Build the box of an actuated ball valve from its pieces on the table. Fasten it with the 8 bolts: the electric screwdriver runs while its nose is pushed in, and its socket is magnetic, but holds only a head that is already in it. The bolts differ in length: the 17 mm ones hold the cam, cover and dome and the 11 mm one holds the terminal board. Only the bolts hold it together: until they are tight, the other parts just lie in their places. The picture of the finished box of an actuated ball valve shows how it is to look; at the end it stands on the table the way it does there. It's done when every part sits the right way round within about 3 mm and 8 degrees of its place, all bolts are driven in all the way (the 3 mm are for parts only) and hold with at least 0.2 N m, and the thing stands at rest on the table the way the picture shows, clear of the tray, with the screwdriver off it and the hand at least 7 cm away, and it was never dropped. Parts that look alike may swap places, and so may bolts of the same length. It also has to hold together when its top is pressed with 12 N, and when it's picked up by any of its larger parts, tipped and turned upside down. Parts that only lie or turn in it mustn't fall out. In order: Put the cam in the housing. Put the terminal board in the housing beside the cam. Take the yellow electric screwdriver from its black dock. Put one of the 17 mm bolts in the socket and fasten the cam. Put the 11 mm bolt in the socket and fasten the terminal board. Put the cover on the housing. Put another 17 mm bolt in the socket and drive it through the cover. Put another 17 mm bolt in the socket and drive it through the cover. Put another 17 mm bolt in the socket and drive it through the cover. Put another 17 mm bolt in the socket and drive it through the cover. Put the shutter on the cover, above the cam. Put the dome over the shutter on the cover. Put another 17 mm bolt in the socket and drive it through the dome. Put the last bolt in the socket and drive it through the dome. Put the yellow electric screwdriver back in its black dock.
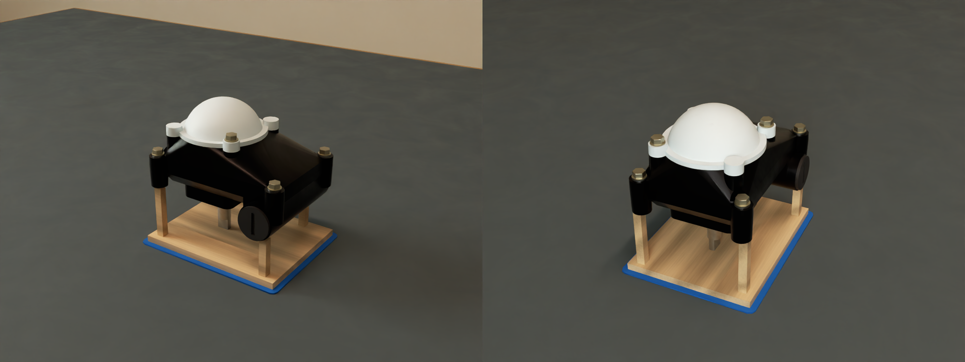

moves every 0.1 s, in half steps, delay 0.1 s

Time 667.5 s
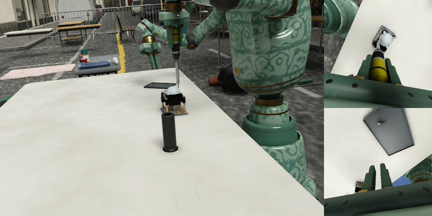C518 R487581667516592465569515571013e538556718 L511543573499600502412500453031e548499510

R491516536511428531500e503490513
R492514537510428528500
R492514537512426524500e506496510
R493518535516424522500e505496512
R493518530516428517500e504498509
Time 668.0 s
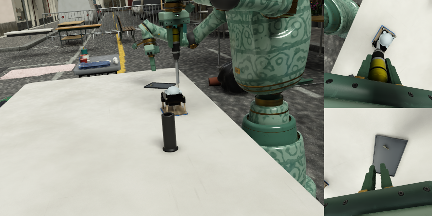C518 R484586677508598483502517599013e539554721 L511543573499600502412500453031e548499510

R494518524515434514500
R495516518512444511500e507508499
R500518509510456507500e505502503
R502518505507472504500
R501518503504486502500
